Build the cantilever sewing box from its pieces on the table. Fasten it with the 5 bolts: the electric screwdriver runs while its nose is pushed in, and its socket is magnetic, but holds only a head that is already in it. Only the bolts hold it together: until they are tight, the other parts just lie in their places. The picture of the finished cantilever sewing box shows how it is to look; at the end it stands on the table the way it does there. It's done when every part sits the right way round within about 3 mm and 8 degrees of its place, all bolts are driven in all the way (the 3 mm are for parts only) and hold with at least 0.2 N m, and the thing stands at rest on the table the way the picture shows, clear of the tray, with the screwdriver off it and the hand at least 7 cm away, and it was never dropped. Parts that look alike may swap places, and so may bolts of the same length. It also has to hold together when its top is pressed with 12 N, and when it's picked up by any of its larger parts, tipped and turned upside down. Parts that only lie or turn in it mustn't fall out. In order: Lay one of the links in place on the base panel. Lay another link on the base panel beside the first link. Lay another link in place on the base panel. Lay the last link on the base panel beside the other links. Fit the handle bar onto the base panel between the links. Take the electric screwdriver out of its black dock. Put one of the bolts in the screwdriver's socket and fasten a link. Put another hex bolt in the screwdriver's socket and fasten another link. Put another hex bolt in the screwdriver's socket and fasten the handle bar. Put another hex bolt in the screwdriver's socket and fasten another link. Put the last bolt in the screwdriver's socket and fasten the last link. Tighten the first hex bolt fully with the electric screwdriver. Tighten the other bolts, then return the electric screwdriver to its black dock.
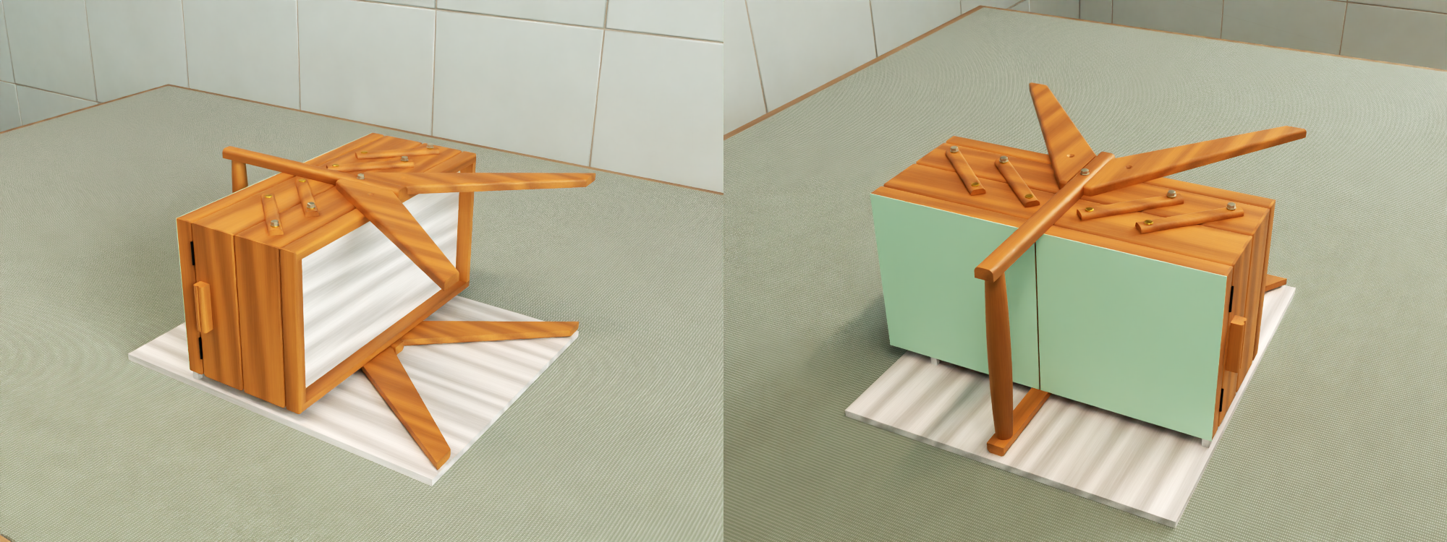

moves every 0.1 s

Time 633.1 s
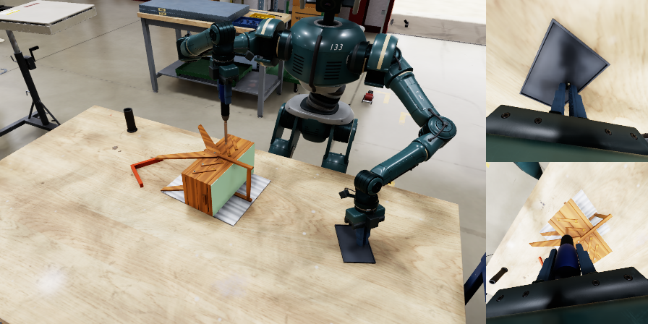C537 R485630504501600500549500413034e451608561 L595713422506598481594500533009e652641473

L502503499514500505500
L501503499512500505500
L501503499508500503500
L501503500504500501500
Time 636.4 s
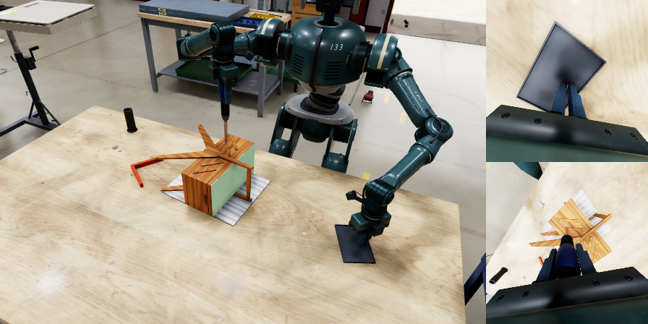C537 R485630504501600500549500413034e451608561 L595713422500600500594500533003e649641472

hold
hold
R500496500 L500499500
R500487499e501488500 L500490500
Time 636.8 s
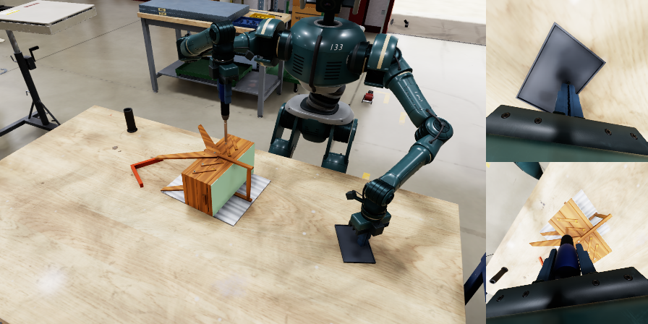C537 R485629504501600501549500413034e451608561 L595713422500600500594500533001e649641472

R505479496e503477496 L498481502502499501500e504493498
R519477489e508469487 L493478510506497505500
R532482482e514465481 L487480516510495509500
R541493479e518467478 L486487519512493510500
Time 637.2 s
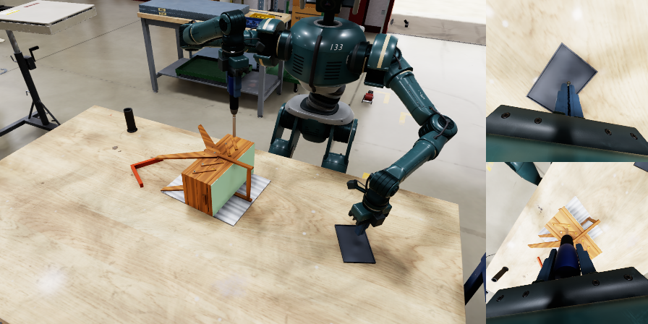C537 R495621498501600501549500413034e455595556 L591704427490599510592505539001e652638472

R544500478e521468477 L485489519512493511500
R544501479e524470476 L484488520512493511500
R544501479 L484489520513493511500
R546502476 L485489519513493511500
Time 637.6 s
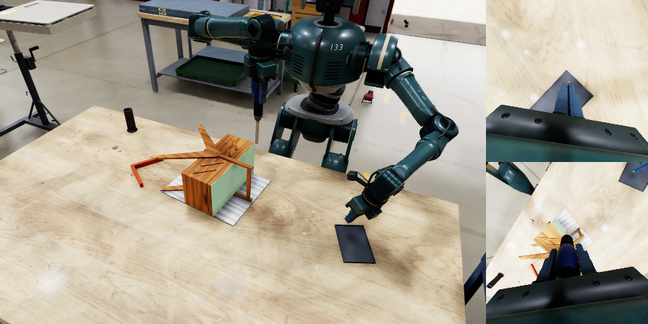C537 R515622488501600501549500413034e465584545 L584699436472592526586512550001e653640473

R547503475e533493467 L485489519513493511500
R547502476 L484488519512493511500
R546500477 L484487519512493511500
R545501478 L485487519512493511500
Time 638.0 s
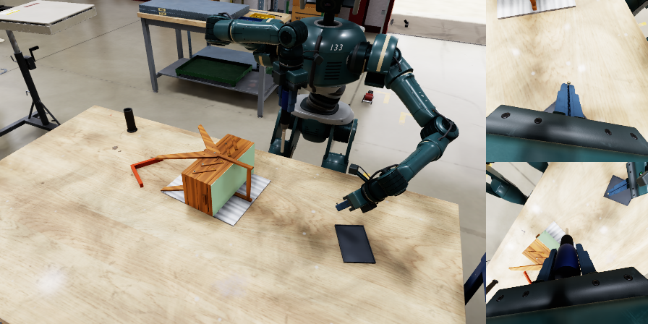C537 R536623478501600501549500413034e481582531 L577693444454580538577515562001e656642475

R539502480 L485488520513493511500
R528501486 L485488520513493511500
R517500492 L485488519512493511500
R508499496 L484487519512493511500
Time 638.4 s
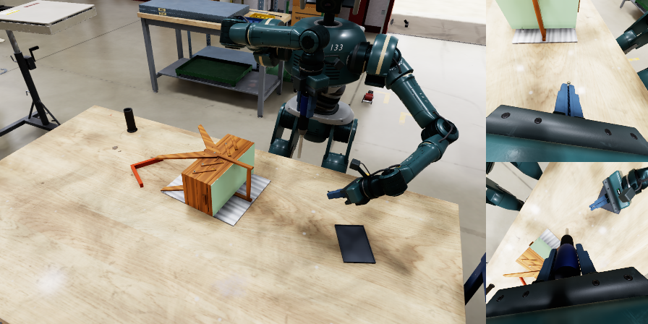C537 R547624472501600501549500413034e493582523 L571688453437563546568514572001e659646479

R502499499 L485487519512493511500
L485487519512492511500
L485486518512493511500
L486486517513493511500
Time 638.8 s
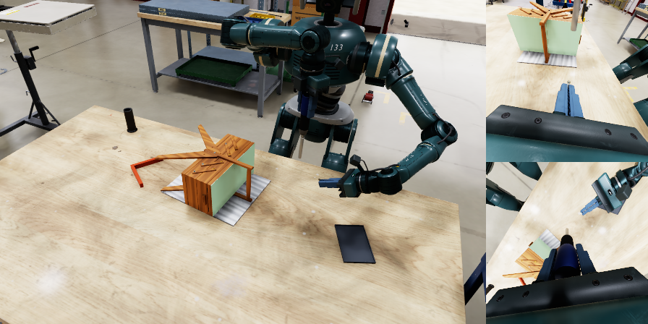C537 R547624472501600501549500413034e494582523 L564682461423543548557510582001e662650483

L486487516513493511500
L485487517512493511500
L484487518511493511500
L480488519511494510500
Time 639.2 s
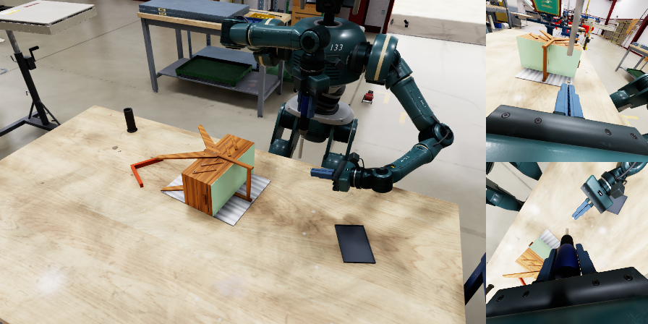C537 R547624472501600501549500413034e494582523 L557676469413520545546503588001e664656489

L477489517509495508500
L479493512505497504500
L485496507
L493499503
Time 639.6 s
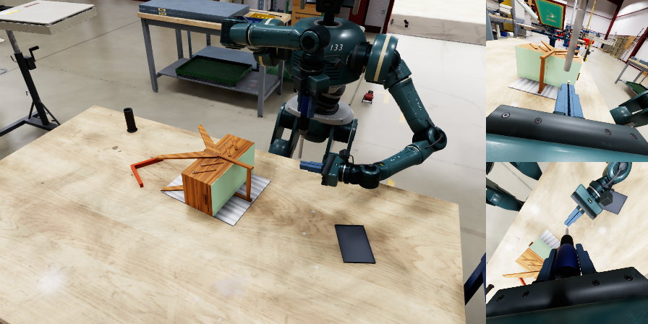C537 R547624472501600501549500413034e494582523 L549674473411513543543500590001e661660491

L498500501
hold
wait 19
R501500501
R502504505
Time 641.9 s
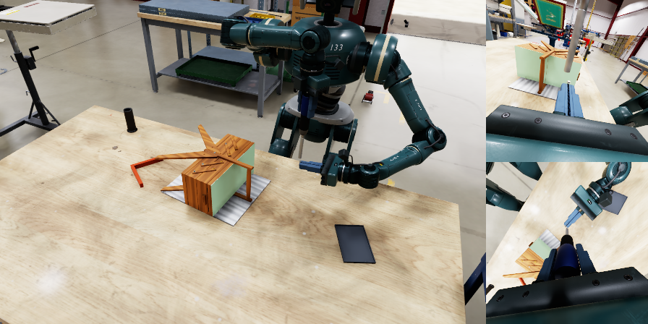C537 R547624472501600501549500413034e494582523 L549674473411513543543500590001e661660491

R504507508
R503507505
R502505502
R501504500
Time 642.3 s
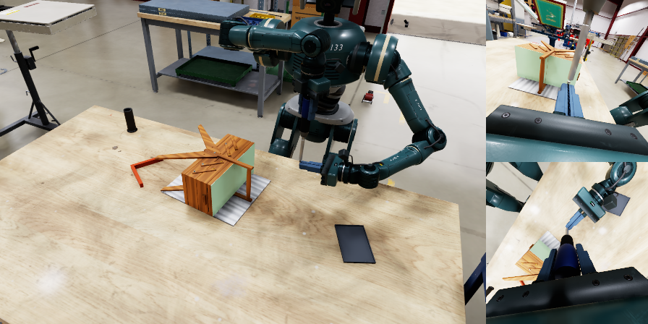C537 R548627474501600501549500413034e493583523 L549674473411513543543500590001e661660491

R500503500
R500501500500499500500
hold
R500499500
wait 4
R500500500
